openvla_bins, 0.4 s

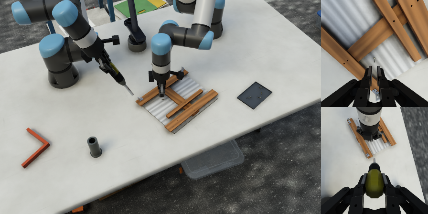R -190 -148 1144, 41 55 73, 24 71 -66, 32. L 4 -69 1341, 1 62 78, 6 78 -62, 11. Camera 1073, -1 -62 -78

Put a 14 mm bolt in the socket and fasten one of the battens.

128 128 128 128 128 128 66 128 129 129 128 128 128 33
